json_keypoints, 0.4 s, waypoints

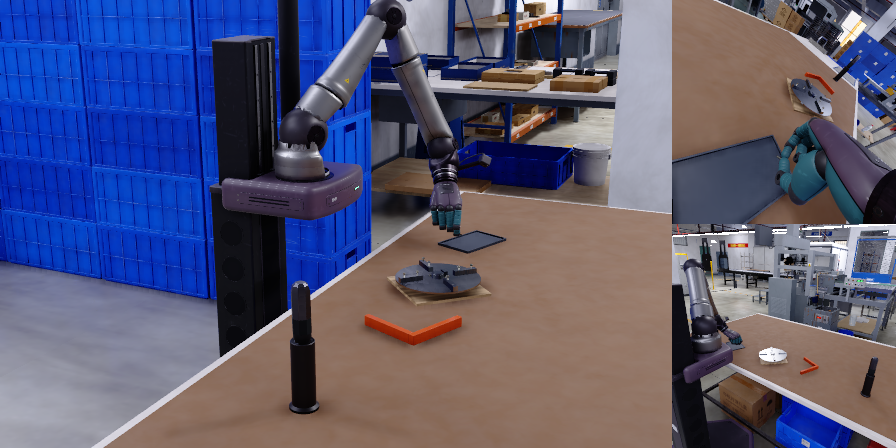R 389 162 25, 13 -5 -99, 34 -94 10, 0, tips 17 40 106, 19 53 108, 7 43 70, -10 40 62, -21 40 57. Base. Camera 1057 -1810 682, -43 86 -29, 89 45 -1
{"arm": {"points": [373.0, 168.5, 144.1, 385.3, 171.4, 24.4, 392.1, 152.7, 26.3], "thumb": [17.4, 39.8, 106.1], "index": [18.9, 53.1, 107.8], "middle": [6.7, 43.4, 70.4], "ring": [-9.8, 40.3, 62.4], "little": [-21.0, 39.7, 56.5]}, "base": [0.0, 0.0, 0.000]}

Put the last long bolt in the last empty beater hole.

{"arm": {"points": [383.7, 156.8, 159.5, 391.9, 154.7, 39.3, 398.8, 136.1, 41.8], "thumb": [17.4, 41.1, 105.2], "index": [19.1, 51.5, 106.8], "middle": [6.6, 43.3, 71.0], "ring": [-9.8, 40.3, 62.2], "little": [-20.7, 39.8, 57.2]}, "base": [0.0, 0.1, 0.000]}
